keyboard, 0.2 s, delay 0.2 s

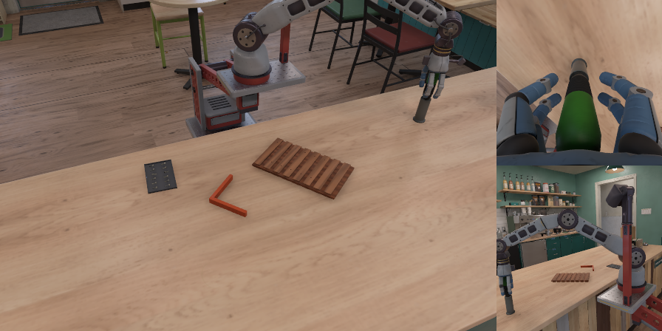R 691 787 1343, 0 100 0, -14 0 -99, 62, tips 18 -39 146, 18 39 146, -18 39 146, -18 -39 147. Base. Camera 928, 0 66 75, 100 0 0

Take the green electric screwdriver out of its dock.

> f2
